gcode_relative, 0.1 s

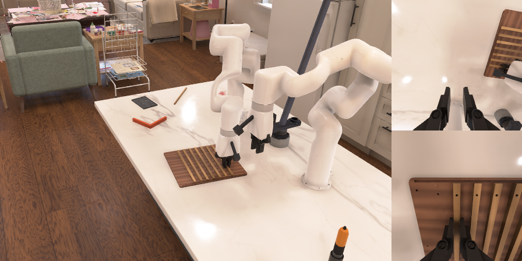R 353 74 792, 0 0 -100, 99 -15 0, 9. L 381 311 1021, 0 1 -100, 0 -100 -1, 22. Camera 1141 1253 1740, -41 -77 -49, -89 46 2

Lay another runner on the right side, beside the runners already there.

T1 G91 G1 X0.0 Y0.0 Z0.0 A0.0 B0.0 C0.0 S0.4
